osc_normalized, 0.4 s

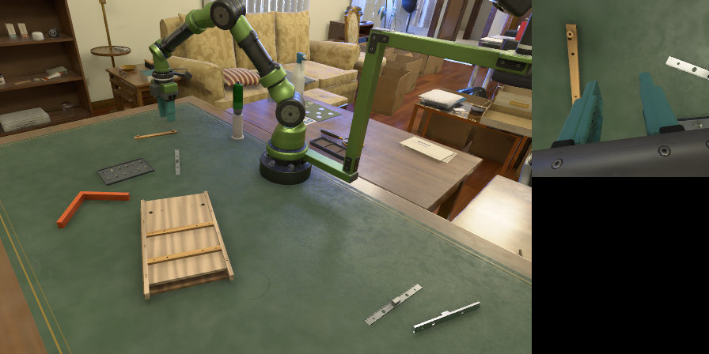R 183 -414 864, 1 1 -100, -1 100 1, 40. Camera 721 629 1331, -60 -60 -53, -73 69 5

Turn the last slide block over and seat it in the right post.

[-0.170, -0.334, -0.010, 0.001, 0.003, -0.379, 0.15]
